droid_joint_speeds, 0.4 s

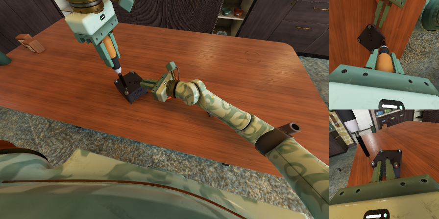R joints 61 13 -70 99 -128 30 -18, 480 179 130, 20 95 -24, 98 -21 0, 11. L joints 123 57 -88 118 152 -126 17, 441 249 263, 0 0 -100, -100 0 0, 34. Torso joints 224. Base. Head 14 60. Camera 181 17 480, 48 12 -87, 24 -97 0

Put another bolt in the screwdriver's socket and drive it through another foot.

[-0.02, -0.32, -0.08, -0.40, -0.11, -0.03, -0.02, 0.88, -0.01, 0.01, 0.00, 0.01, -0.01, 0.01, -0.01, 1.00, 0.000, 0.000, 0.000, 0.000, 0.00, 0.00]
